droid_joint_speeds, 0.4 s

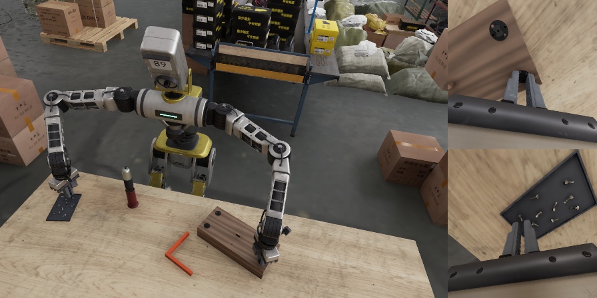R joints 73 79 -97 109 -104 72 -43, 355 -394 36, -2 -6 -100, 97 -23 -1, 8. L joints 86 61 -104 64 -84 74 121, 486 479 73, -1 -1 -100, 88 48 -2, 14. Torso joints 384. Base. Camera 1074 384 1077, -75 -11 -65, -20 98 7

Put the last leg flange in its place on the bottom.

[0.00, 0.00, 0.00, 0.00, 0.00, 0.00, 0.00, 0.92, 0.00, 0.00, 0.00, 0.00, 0.00, 0.00, 0.00, 0.80, 0.000, 0.000, 0.000, 0.000]
